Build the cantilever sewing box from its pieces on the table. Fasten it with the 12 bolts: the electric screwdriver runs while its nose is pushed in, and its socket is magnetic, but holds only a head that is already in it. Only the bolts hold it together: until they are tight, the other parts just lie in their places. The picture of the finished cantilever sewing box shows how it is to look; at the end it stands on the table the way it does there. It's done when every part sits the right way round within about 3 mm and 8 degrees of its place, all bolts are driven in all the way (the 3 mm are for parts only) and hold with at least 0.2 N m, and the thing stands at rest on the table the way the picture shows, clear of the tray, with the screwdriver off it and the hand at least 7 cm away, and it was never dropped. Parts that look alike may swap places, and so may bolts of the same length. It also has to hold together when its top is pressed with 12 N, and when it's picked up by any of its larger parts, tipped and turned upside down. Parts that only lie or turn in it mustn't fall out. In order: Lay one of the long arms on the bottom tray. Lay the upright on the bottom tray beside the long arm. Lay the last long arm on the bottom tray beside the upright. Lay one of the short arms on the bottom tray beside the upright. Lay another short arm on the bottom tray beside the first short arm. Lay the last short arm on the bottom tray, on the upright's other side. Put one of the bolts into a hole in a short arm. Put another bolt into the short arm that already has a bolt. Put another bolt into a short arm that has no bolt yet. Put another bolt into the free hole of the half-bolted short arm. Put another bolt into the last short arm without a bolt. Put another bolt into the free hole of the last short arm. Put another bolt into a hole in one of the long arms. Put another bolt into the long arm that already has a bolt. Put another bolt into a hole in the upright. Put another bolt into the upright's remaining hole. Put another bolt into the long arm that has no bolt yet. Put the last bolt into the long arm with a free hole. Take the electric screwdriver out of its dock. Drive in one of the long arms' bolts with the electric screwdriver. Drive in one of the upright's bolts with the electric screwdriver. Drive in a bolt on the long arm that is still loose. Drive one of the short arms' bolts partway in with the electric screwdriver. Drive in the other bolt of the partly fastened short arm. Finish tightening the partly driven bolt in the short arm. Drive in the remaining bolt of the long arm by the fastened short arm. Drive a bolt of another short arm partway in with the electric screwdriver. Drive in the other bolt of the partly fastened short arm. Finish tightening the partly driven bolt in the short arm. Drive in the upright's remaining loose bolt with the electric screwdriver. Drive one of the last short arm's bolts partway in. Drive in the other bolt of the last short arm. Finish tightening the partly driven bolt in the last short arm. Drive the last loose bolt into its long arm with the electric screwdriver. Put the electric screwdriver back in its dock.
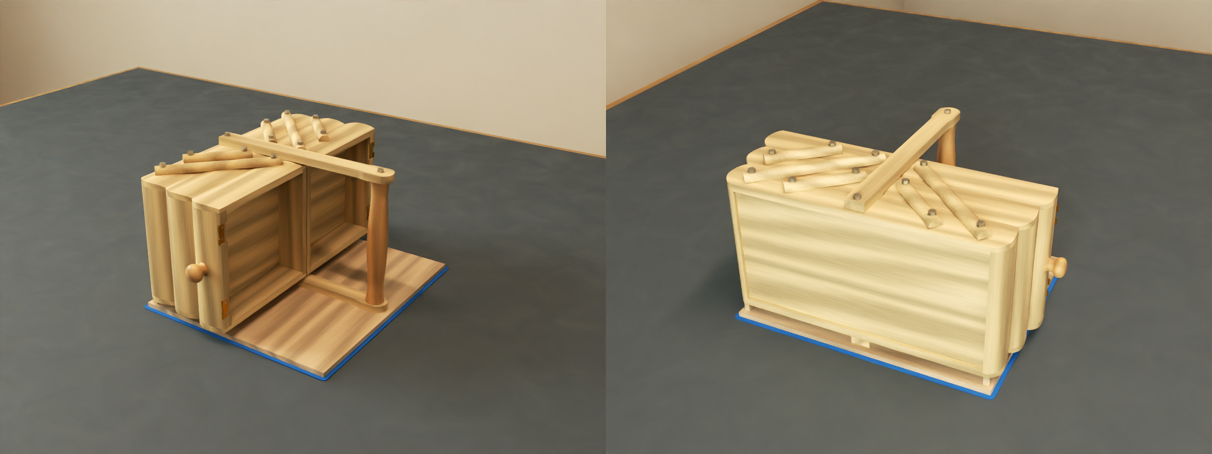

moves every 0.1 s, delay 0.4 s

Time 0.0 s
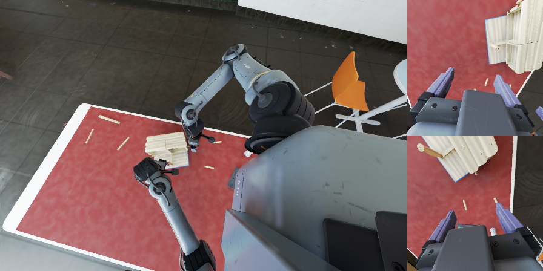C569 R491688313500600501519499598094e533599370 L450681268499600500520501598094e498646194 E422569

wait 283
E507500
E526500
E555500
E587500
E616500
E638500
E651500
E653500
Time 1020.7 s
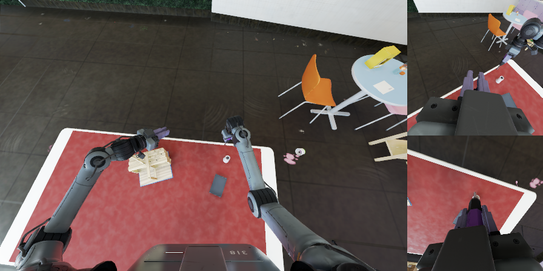C568 R542710324502600500589498545031e558646239 L456658320560552561571500430013e381628211 E500569

R503511486500488500500
R502508495500495500500
R500504499
R500501500
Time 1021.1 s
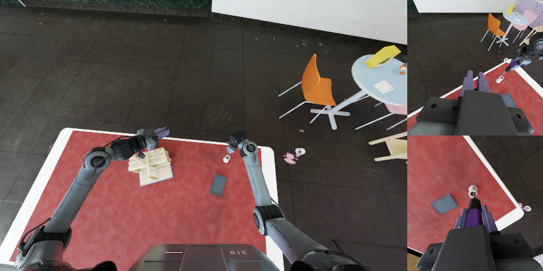C569 R546717309502600501557498582031e562650225 L454658320560552561571500430013e380628211 E500569

hold
hold
hold
hold
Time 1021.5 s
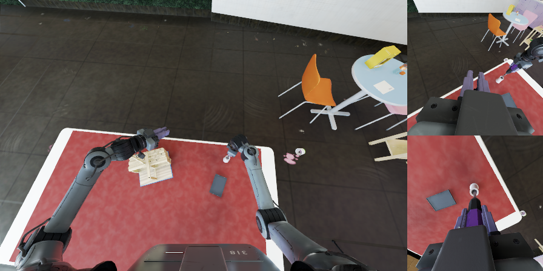C569 R547721306502600501551498586031e565651222 L454658320560552561571500430013e380628211 E500569

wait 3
R500501500
R500507500
R500515500
R501524500499500500500
R502529500
R501527500
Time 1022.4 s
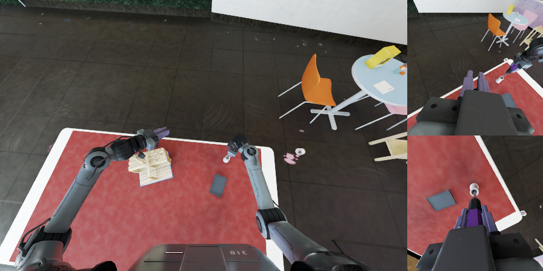C569 R547721306502600501551498586031e565651222 L454658320560552561571500430013e380628211 E500569

R501522500
R501515501
R501509500
hold
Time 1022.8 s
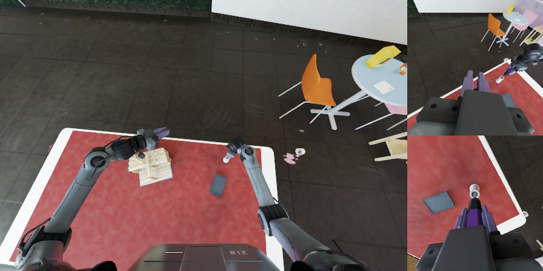C569 R547731306502600500551499586031e567650225 L454658320560552561571500430013e380628211 E500569

hold
hold
hold
hold
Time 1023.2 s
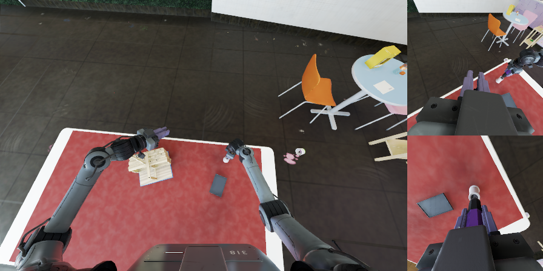C569 R547739306502600500551499586031e568649228 L454658320560552561571500430013e380628211 E500569

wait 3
R499500501
R497502501
R497503501
R498503501
R499504500
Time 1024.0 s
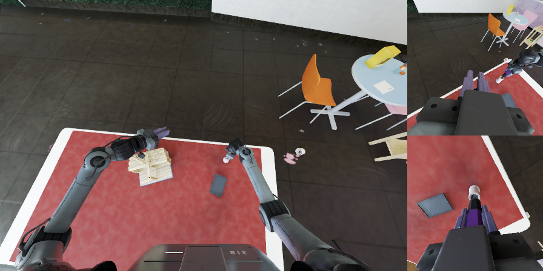C569 R547739306502600500551499586031e568649228 L454658320560552561571500430013e380628211 E500569

R500504500
R500503500
R501503500
R501504501
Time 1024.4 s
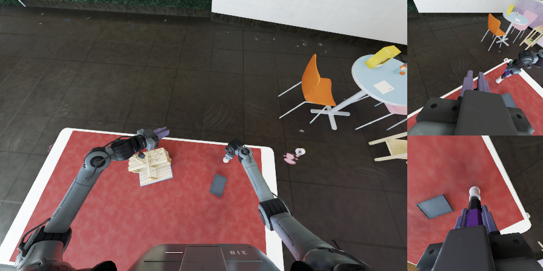C569 R546741306502600500551499586031e568649229 L454658320560552561571500430013e380628211 E500569

R501504501
R500503501
R499503501
R499504501
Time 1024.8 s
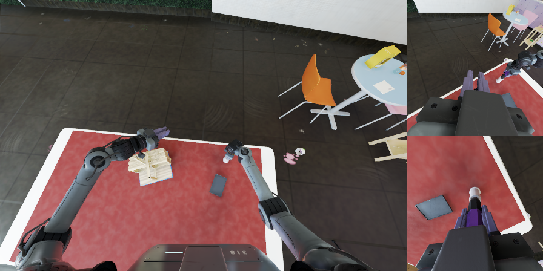C569 R547743306502600500551499586031e568649230 L454658320560552561571500430013e380628211 E500569

R498504501
R497502502
R499499501500500500500
R499499501501500501500
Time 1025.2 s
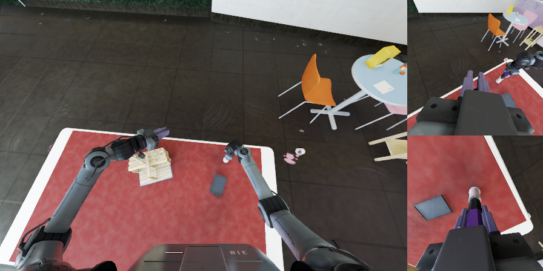C569 R547745306503600500551499586031e567648232 L454658320560552561571500430013e380628211 E500569

hold
hold
hold
hold
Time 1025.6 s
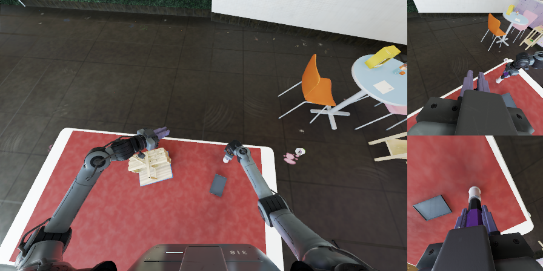C569 R547746306503600499551499586031e567648233 L454658320560552561571500430013e380628211 E500569

hold
hold
hold
hold
R498500502501499501521
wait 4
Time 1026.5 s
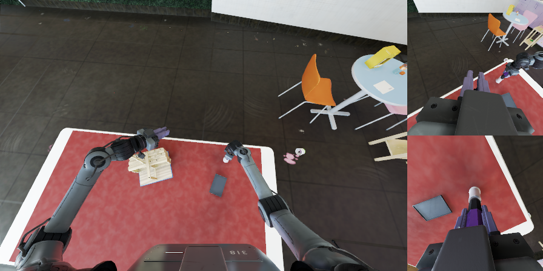C569 R547746306503600500551499586031e567648232 L454658320560552561571500430013e380628211 E500569

hold
R501500499
hold
R500500500
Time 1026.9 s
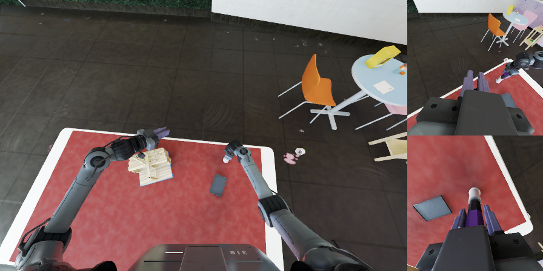C569 R546746307502600500551499586048e567648232 L454658320560552561571500430013e380628211 E500569

hold
hold
hold
hold
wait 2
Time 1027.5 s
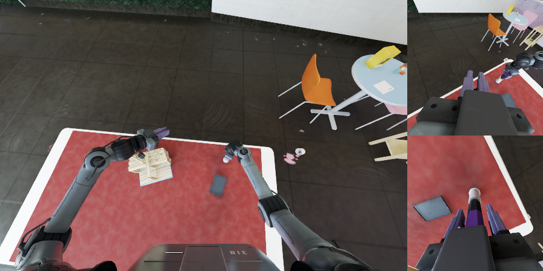C569 R546746306502600500551499586052e567648232 L454658320560552561571500430013e380628211 E500569

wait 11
R500494500501501501500 L500500501
R499487501503501501500 L500500502
R498479502510503503500 L500500504
R497472505517505505500 L500499507
R498466505523508508500 L501500509
R498459509528509511500 L501500513
R499454508530510513500 L500500515
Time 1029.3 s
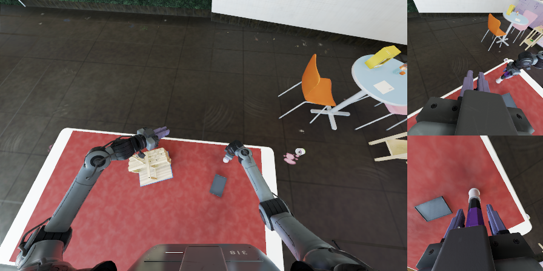C569 R546742307500600505552496585052e568649230 L454658321560552561571500430013e380628211 E500569

R500451509530509514500 L500500517
R502449510527508515500 L500500519
R504449513524506515500e502494468 L500500520
R503448513521504516500 L500501521
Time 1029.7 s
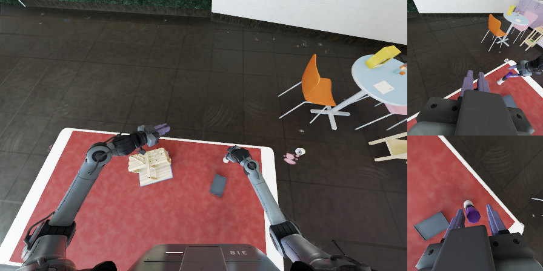C569 R545726310490591540564475573052e576651210 L455657326560552561571500430013e381629215 E500569

R502448510517502516500 L500501521
R503448508512499515500 L500501520
R502448507508497514500 L500500518
R499448506503493513500 L500500516
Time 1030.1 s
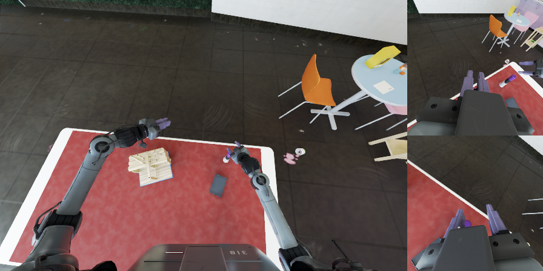C568 R546705314479566572578466553052e581648191 L456658334560552561571500430013e385630222 E500569

R497447506498490512500 L500501514
R498452506493488510500 L501500511
R498461504490486508500 L500500508
R500473503491488505500 L500500506
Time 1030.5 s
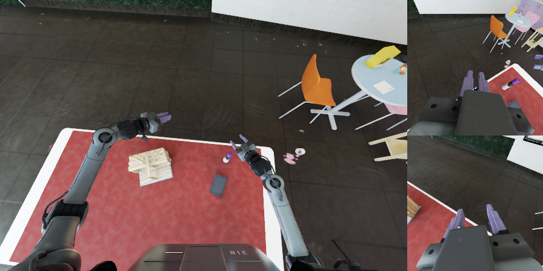C568 R547682317465548580583476551052e585646187 L456658342560552561571500430013e388631230 E500569

R501483502493492502500 L500500504
R500492500496496501500
R500497500
hold
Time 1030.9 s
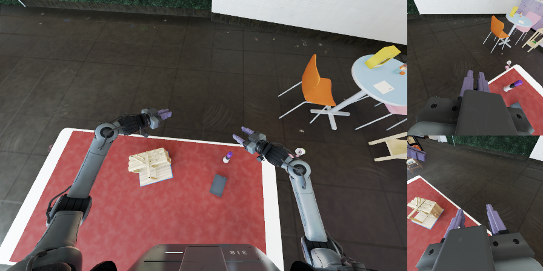C568 R546663319445549567575493566052e600643200 L456659347560552561571500430013e389630234 E500569

hold
hold
hold
hold
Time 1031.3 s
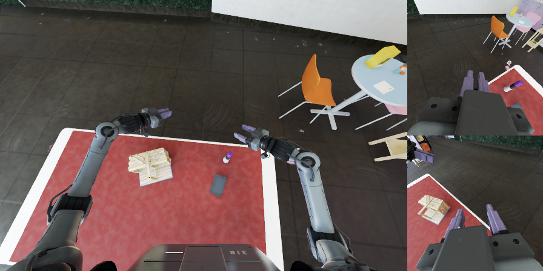C568 R546660319441551562571498570052e605641207 L456659347560552561571500430013e390630235 E500569

hold
hold
hold
hold
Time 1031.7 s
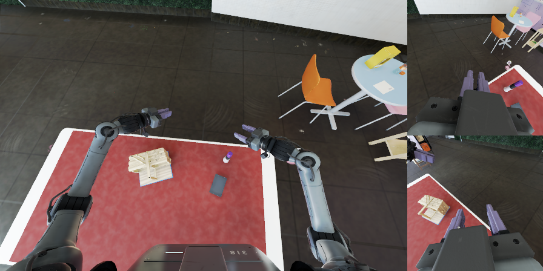C568 R546660319441551562571498570052e605641207 L456659347560552561571500430013e390630235 E500569

hold
hold
hold
hold
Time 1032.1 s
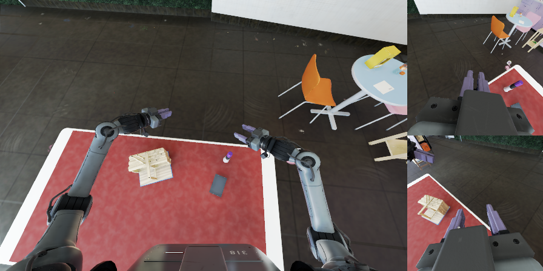C568 R546660319441551562571498570052e605641207 L456659347560552561571500430013e390630235 E500569

done
